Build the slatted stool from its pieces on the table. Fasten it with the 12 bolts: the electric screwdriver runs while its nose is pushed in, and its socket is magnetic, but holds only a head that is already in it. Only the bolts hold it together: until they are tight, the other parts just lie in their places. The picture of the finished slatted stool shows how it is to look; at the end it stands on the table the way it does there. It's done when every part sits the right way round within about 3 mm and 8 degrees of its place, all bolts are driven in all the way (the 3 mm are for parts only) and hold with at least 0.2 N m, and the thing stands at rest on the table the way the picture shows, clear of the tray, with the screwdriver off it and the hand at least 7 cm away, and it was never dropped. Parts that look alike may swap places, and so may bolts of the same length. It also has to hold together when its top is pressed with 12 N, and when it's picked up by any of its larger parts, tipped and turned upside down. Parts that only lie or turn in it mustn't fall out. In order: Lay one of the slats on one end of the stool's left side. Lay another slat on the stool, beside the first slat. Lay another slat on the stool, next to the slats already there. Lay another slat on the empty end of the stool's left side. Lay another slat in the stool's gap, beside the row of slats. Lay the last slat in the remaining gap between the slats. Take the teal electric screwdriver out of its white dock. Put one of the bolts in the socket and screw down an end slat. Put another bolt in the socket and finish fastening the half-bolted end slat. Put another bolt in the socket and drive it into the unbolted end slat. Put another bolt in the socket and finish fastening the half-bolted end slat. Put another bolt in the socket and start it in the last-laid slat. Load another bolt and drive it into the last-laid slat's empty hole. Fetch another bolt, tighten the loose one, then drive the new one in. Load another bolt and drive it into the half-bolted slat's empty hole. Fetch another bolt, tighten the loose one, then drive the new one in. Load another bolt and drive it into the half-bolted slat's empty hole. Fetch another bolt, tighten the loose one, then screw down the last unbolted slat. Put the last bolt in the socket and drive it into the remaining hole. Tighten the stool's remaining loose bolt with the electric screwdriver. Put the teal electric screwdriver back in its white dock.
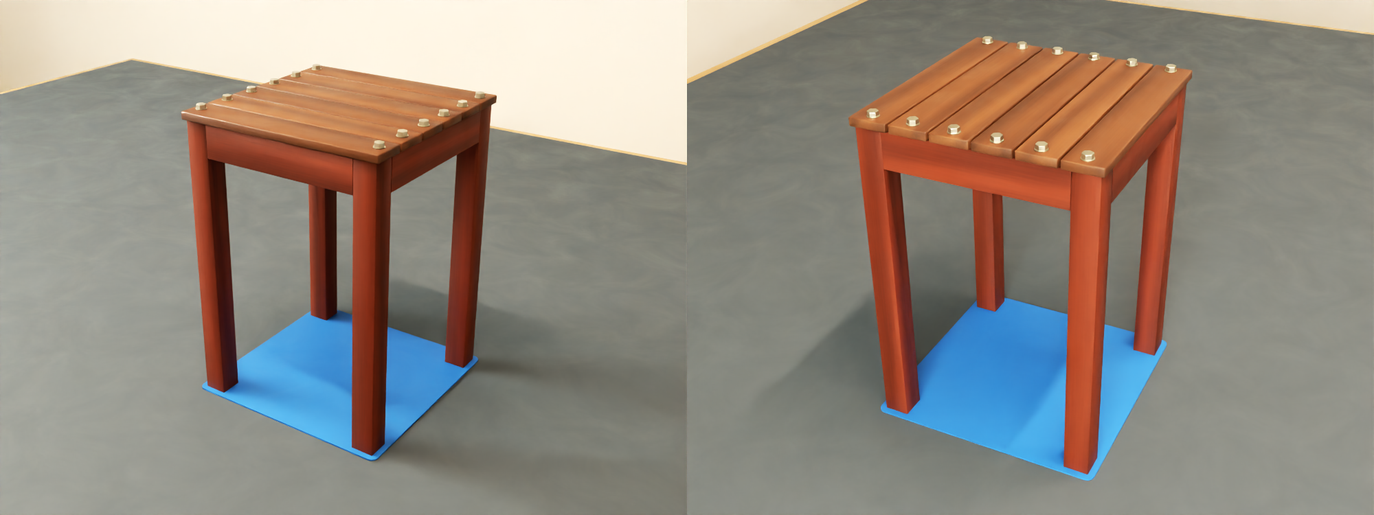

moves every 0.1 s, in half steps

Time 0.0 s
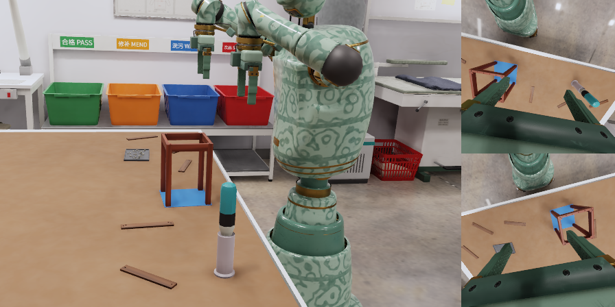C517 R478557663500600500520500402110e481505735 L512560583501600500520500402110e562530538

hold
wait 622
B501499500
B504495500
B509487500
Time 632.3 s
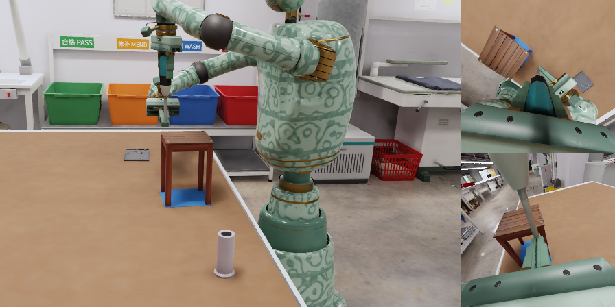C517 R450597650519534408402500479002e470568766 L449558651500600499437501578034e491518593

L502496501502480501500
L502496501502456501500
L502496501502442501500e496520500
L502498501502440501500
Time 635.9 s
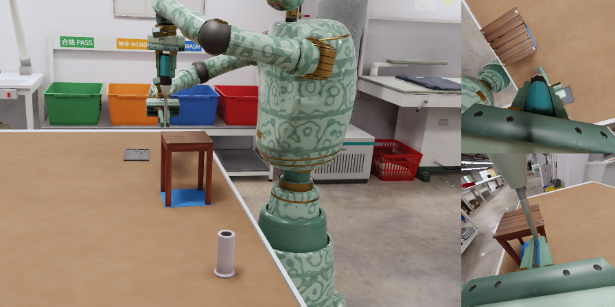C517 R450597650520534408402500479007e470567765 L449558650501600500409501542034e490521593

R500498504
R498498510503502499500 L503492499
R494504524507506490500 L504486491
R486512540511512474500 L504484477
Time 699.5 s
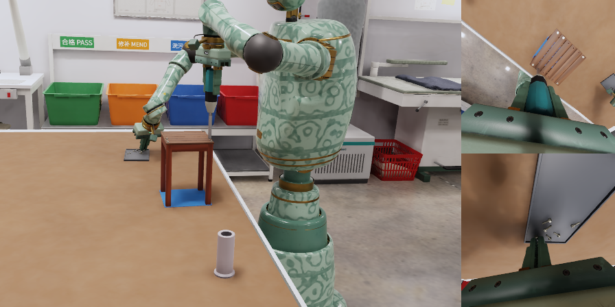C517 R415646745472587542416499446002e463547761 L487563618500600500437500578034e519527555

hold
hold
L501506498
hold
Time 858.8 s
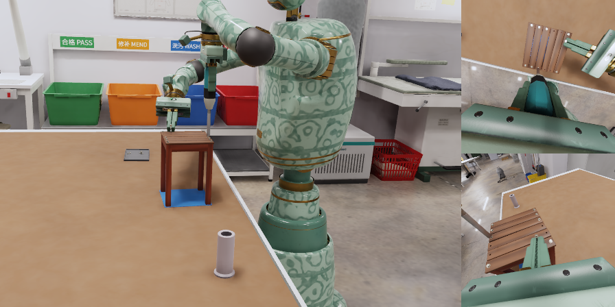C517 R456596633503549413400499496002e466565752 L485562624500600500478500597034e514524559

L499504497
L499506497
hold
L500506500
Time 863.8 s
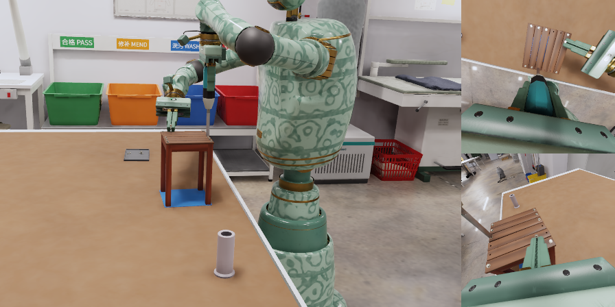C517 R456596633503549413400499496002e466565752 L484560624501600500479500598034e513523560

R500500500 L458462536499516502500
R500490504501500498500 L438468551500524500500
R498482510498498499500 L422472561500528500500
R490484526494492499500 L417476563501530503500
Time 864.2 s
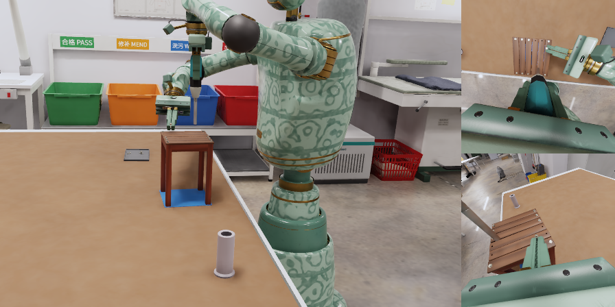C517 R456595634503549413400500496002e465564753 L472554633501600499494501600034e504516571

R485494544488486497500 L418476564501530503500
R480508559482482496500 L422480561501530503500
R479516567479482497500 L425486559499528502500
R483514556483484499500 L443488544499522502500
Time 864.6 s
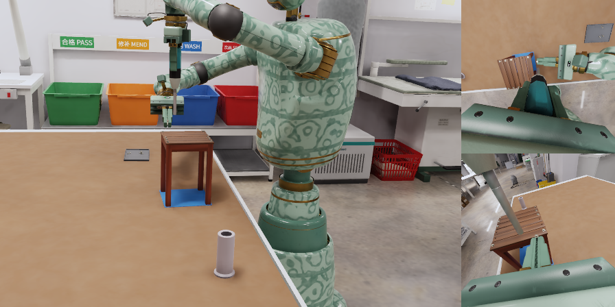C517 R452596645514540409401501485002e471569762 L455550646501600499516501599034e495511588

R490508537487488499500 L464490527501514503500
R495504515 L482494511501508503500
R500502504497498501500 L495496502
hold
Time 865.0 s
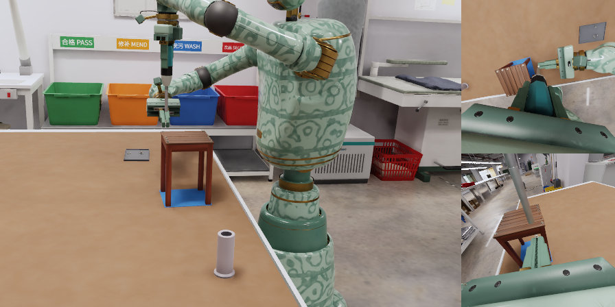C517 R450597650519534408402500479002e473573764 L450550650500600499523501597034e493509594

hold
hold
hold
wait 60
L502500501
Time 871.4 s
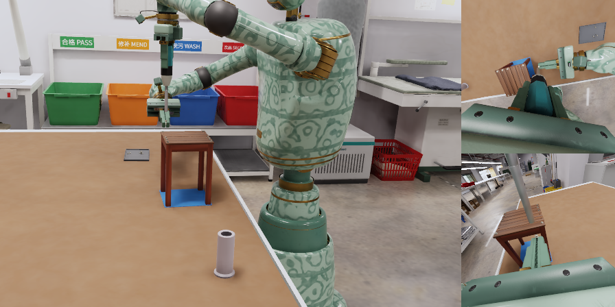C517 R450597650519534408402500479002e474573764 L450550650500600499523501597034e493509593

L501512503
L501524503
L501528503
L501526503
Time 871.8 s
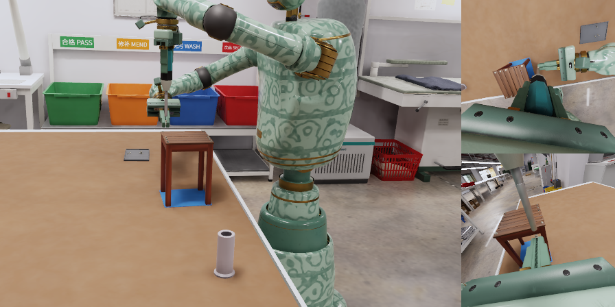C517 R450597650519534408402500479002e474573764 L450554650500600499522501597034e492512593

L501516503
R502496501 L502506501
L502500501
L502498501
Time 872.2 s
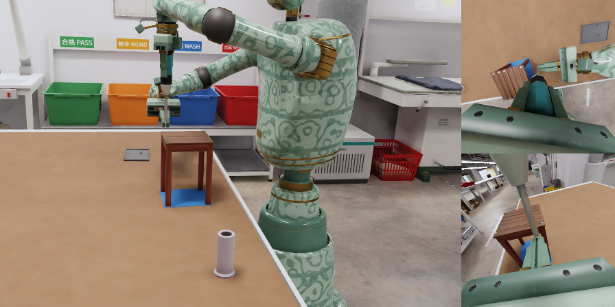C517 R450597650519535408402500479002e473573765 L450557651500600499523501597034e492514593

hold
hold
hold
R501498498
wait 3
L500498500
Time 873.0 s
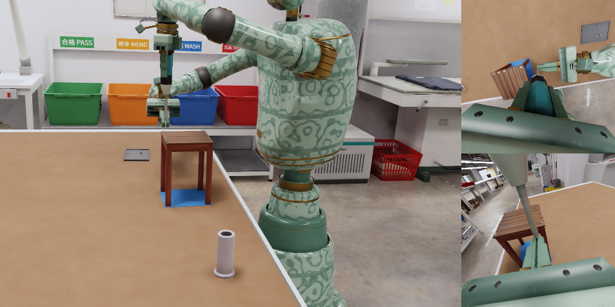C517 R450597650519534408402500479002e473573764 L450557651500600499523501597034e492514593

hold
L503498499
L505496498
hold
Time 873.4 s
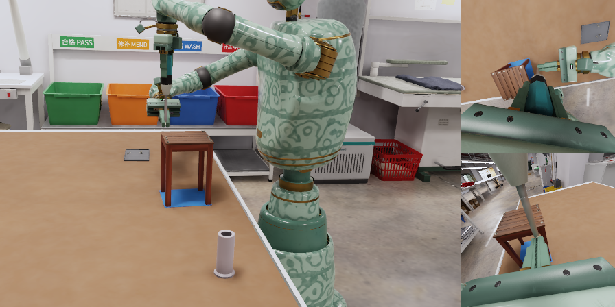C517 R450597650519534408402500479002e473573764 L450557650500600499522501597034e492514592

L504496502
L505498504
hold
L503498503
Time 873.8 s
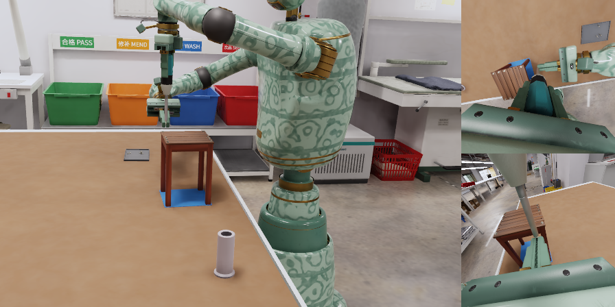C517 R450597650519534408402500479002e473573764 L450557651499600499522502597034e492514593

hold
L500498500
hold
L501498498
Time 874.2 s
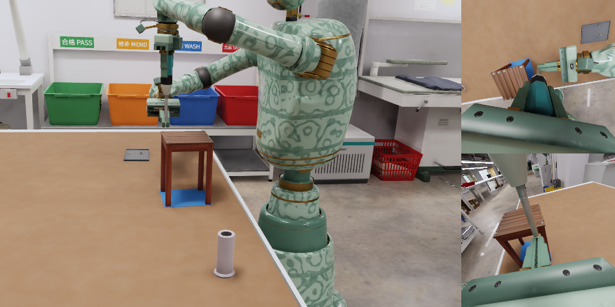C517 R450597650519534408402500479002e473573764 L450557651500600499523501597034e492514593

L503498499501486498500
L503500499501462498500
L502500501500444500500e495520498
Re497498503 L502500501500438500500
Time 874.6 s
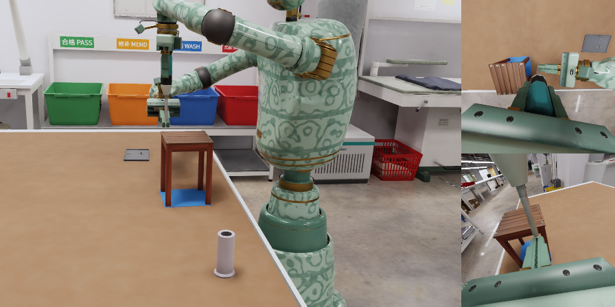C517 R450597650519535408402500479002e473573765 L450557650500600499499501600034e491515593

L501502503501452498500
L502496501502476501500
R506500501 L505504502
hold
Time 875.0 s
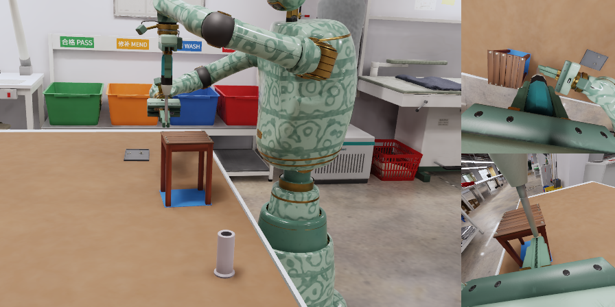C517 R450597650519535408402500479002e473573765 L450557650500600499477501597034e491516593

hold
L502500501
hold
hold
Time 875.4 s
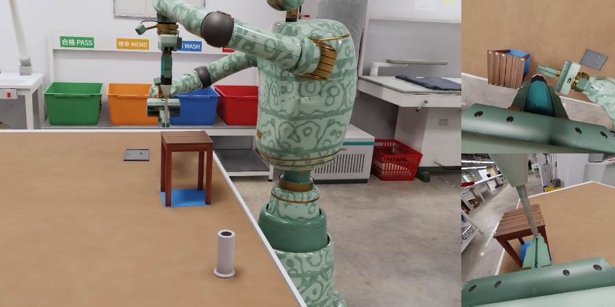C517 R450597650519535408402500479002e473572765 L450557650500600499478501597034e491516593

hold
hold
L502500501500498500500
L502500501500480500500
L502498501502456501500
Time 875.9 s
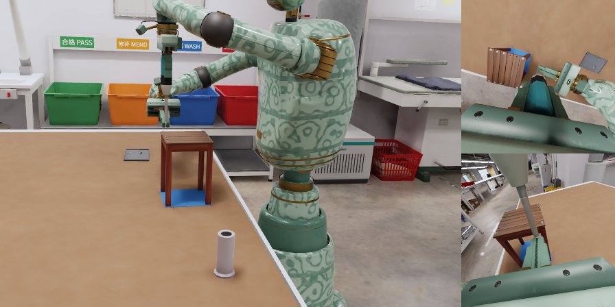C517 R450597650519535408402500479002e473573765 L450557650500600499468501595034e491516593

L502498501502440501500
L502500501503438499500
L501498503501458498500
hold
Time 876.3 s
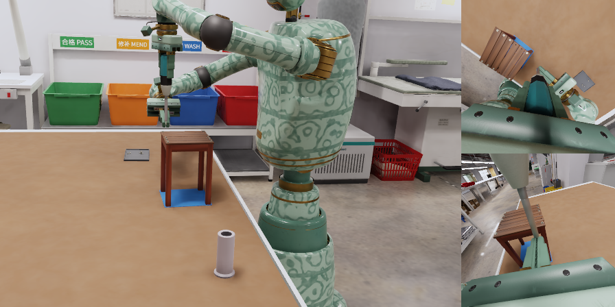C517 R450597650519534408402500479001e473573765 L449557650501600499437501578034e491518593

hold
L503498499502500501500
hold
hold
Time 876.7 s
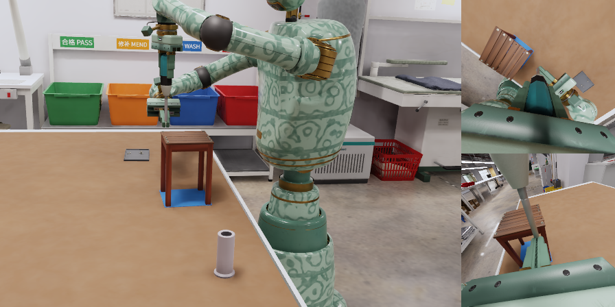C517 R450597650519534408402500479001e473573765 L450557650500600499437501578034e491519592

hold
hold
hold
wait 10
R500500500500500500514
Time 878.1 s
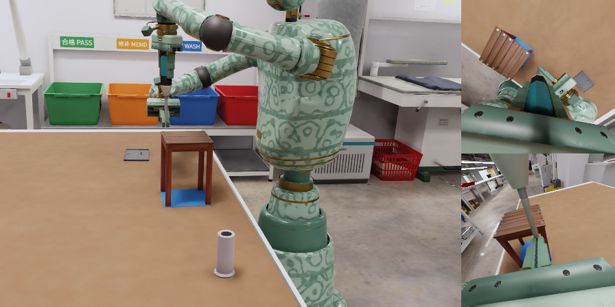C517 R450597650519534408402500479002e473573765 L450557650500600499437501578034e491518593

R500500500500500500507
L502496501
hold
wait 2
R501500503 L502494501
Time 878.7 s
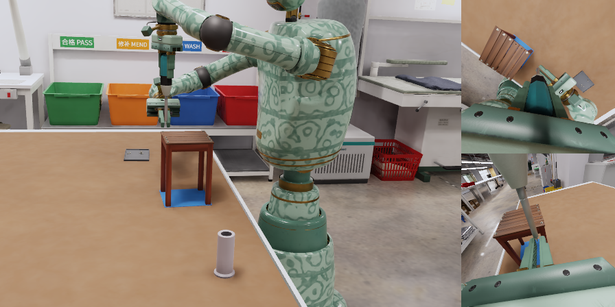C517 R450597650519534408402500479007e473573765 L450557650501600500437501578034e491519593

R500500511502500501500 L502492501
R494506528507502499503 L502488495
R485514548517502497500 L504484482
R477528566529504493500 L506484463e510500472
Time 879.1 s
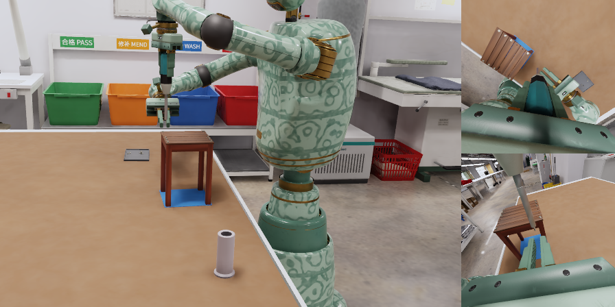C517 R448599655519539410402502480010e473570768 L450556649500600500437501578034e491517591

R471544584541506492500e492452532 L509490447
R466554594548506491500 L507496435
R460546598550508492500 L510492430
R461556601552510491504 L511500428
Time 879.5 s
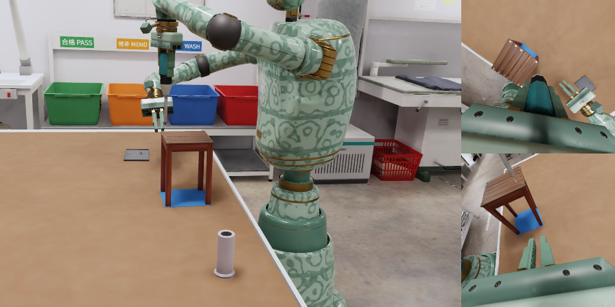C517 R441609674518564425402513488010e472560774 L451555636500600500437500578034e496517582

R457554599553512493500 L506496428500500500500
R457554601553514495500 L506494439
R460552603554514498497 L509494456
R461550605554516498500 L507494475
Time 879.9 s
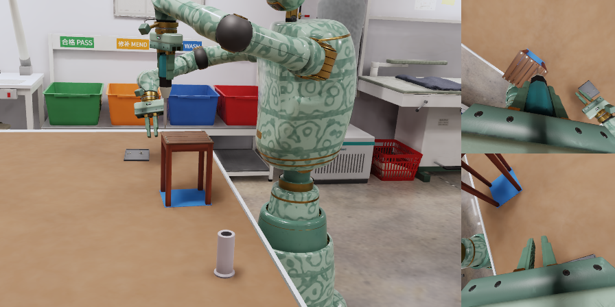C517 R432620695515586452402519504011e470553775 L452555623500600500437500578034e502517573

R462550604553516500500 L503496488500500500500
R462550604552516501500
R459548605553518504500
R460546603550518505500
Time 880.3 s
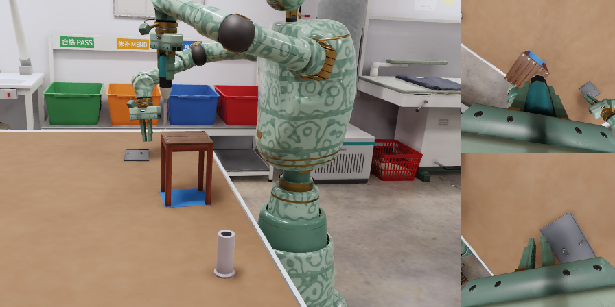C517 R424631717511598485404514522011e467549772 L453555622500600500437500578034e503517572

R463542597549516509500
R469536583542514508500
R477526560531510505500
R484516535520506505500
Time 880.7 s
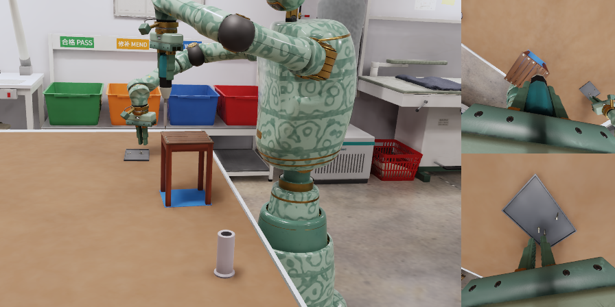C517 R418638734507599512406502535011e465550766 L453555622500600500437500578034e503517572

R493506515
R498500504
hold
hold
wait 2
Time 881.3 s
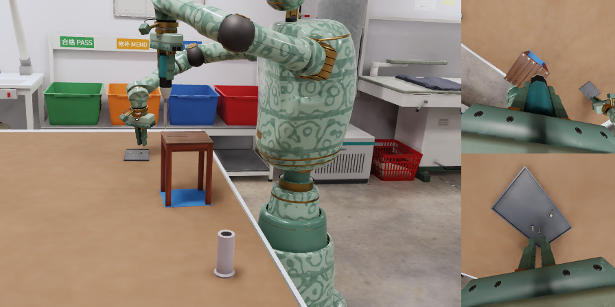C517 R416639736506599516407499536011e465550765 L453555622500600500437500578034e503517572

hold
hold
hold
hold
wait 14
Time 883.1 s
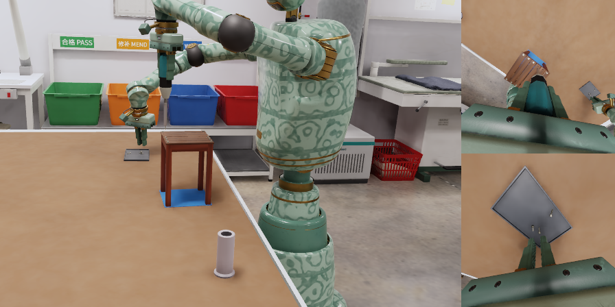C517 R416639736506599516407499536011e465550765 L453555622500600500437500578034e503517572

hold
hold
hold
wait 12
L502498501
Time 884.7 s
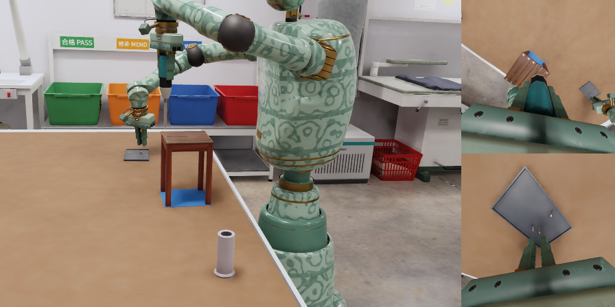C517 R416639736506599516407499536011e465550765 L453555622500600500437500578034e503517572

L502504501
L502512501e497518497
Re499496497 L501516498
L499514497
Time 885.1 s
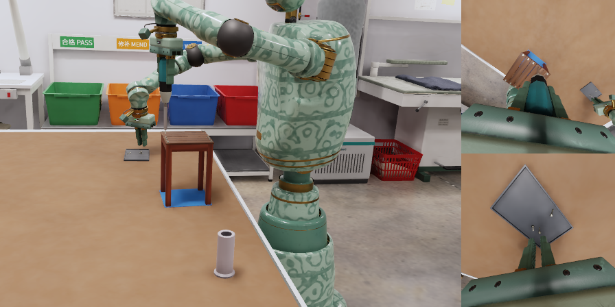C517 R416639736506599516407499536011e465550766 L452558622500600500437500578034e502520571

L500504500
hold
hold
hold
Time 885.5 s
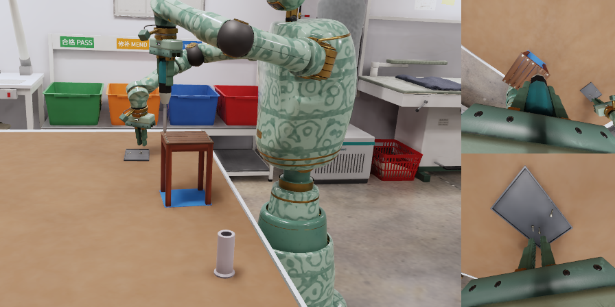C517 R416639736506599516407499536011e465550765 L452559622500600500437500578034e502520571

hold
hold
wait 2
L503498499
L503500499
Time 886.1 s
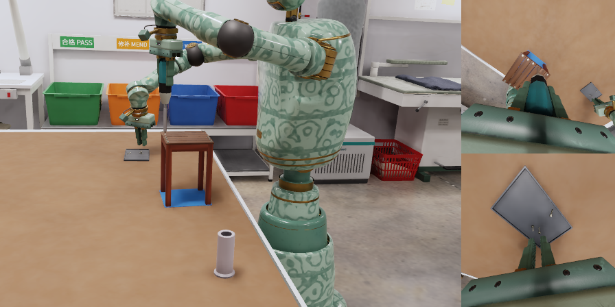C517 R416639736506599516407499536011e465550765 L452559622500600500437500578034e502520571

L503502499
hold
hold
L503498499
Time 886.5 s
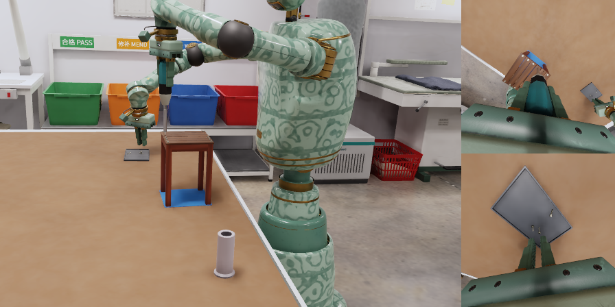C517 R416639736506599516407499536011e465550765 L452559621500600500437500578034e502521571

hold
L502498501
hold
hold
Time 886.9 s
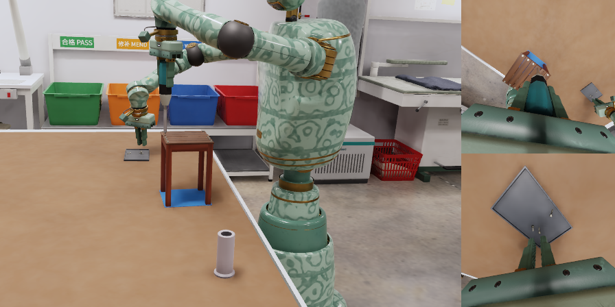C517 R416639736506599516407499536011e465550765 L453560621500600500437500578034e503521571

L502498501
hold
hold
L502498501
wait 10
L502498501
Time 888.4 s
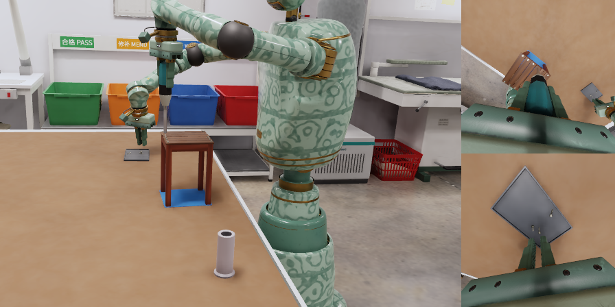C517 R416639736506599516407499536011e465550765 L453560621500600500437500578034e502521571

L499500502
L499502502
hold
L503500499
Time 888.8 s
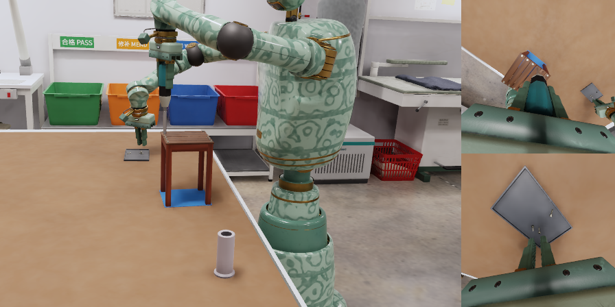C517 R416639736506599516407499536011e465550765 L452561622500600500437500578034e502522571

hold
L502498501
hold
hold
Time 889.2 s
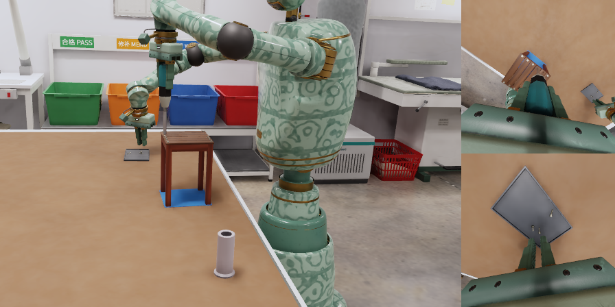C517 R416639736506599516407499536011e465550765 L452561622500600500437501578034e502522571

hold
hold
hold
hold
hold
hold
L502498501
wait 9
L503498497
hold
